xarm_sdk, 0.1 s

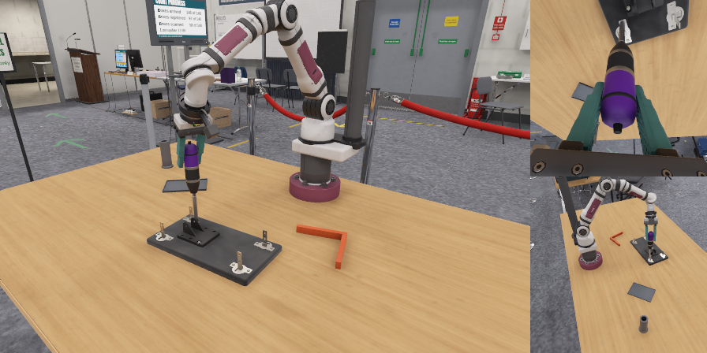R 397 -148 949, -13 -39 -91, 95 -31 0, 36. Camera 907 504 1232, -73 -57 -38, -62 79 0
arm.set_servo_cartesian([396.9, -147.7, 949.5, 179.9, 24.4, 71.8])
arm.set_gripper_position(382)

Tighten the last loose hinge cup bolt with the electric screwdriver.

arm.set_servo_cartesian([396.2, -147.6, 947.2, 180.0, 24.2, 71.4])
arm.set_gripper_position(277)
